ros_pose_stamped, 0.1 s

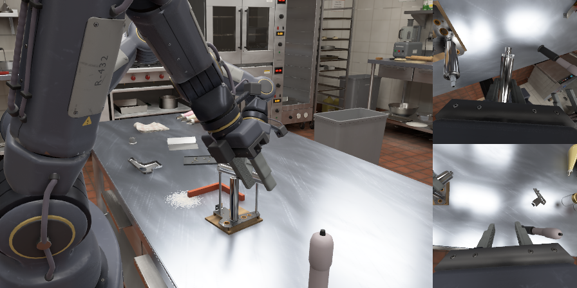R 419 -148 260, 48 -13 -87, 22 -94 26, 44. L 505 47 192, -45 -44 -78, 0 -87 49, 24. Base. Camera 68 -685 529, 42 86 -30, 90 -44 0
right_pose: {position: {x: 0.4193, y: -0.1476, z: 0.2595}, orientation: {x: 0.957, y: 0.138, z: 0.234, w: 0.100}}
right_gripper: {position: 0.0438}
left_pose: {position: {x: 0.5054, y: 0.0470, z: 0.1915}, orientation: {x: 0.941, y: -0.056, z: -0.223, w: 0.249}}
left_gripper: {position: 0.0238}
base: {forward: 0.0000, left: 0.0000, turn_left: 0.000}

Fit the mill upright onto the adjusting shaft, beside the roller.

right_pose: {position: {x: 0.4171, y: -0.1268, z: 0.2583}, orientation: {x: 0.935, y: 0.206, z: 0.258, w: 0.133}}
left_pose: {position: {x: 0.5030, y: 0.0505, z: 0.1971}, orientation: {x: 0.938, y: -0.064, z: -0.224, w: 0.258}}
left_gripper: {position: 0.0002}
